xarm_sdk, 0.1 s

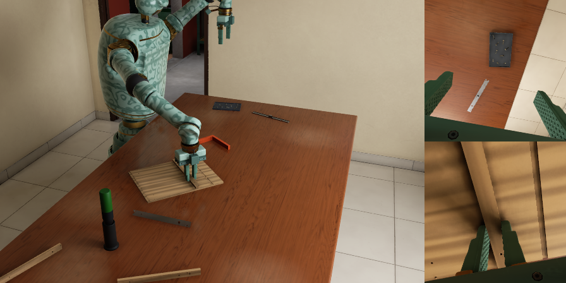R 556 -561 22, 0 0 -100, 70 72 1, 18. L 441 191 377, 0 0 -100, 0 100 0, 110. Base. Camera 1132 -1957 937, -30 84 -45, 94 33 1
right.set_servo_cartesian([556.3, -561.0, 21.7, 179.7, 0.0, 135.9])
right.set_gripper_position(139)
left.set_servo_cartesian([441.2, 190.6, 376.7, -180.0, 0.0, -179.9])
left.set_gripper_position(850)
base.move(0.0, 0.0, 0.0)

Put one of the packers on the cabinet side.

right.set_servo_cartesian([555.9, -560.6, 19.2, 179.7, 0.3, 135.8])
right.set_gripper_position(0)
left.set_servo_cartesian([441.3, 190.4, 376.6, -180.0, 0.0, -179.9])
base.move(0.0, 0.2, 0.0)
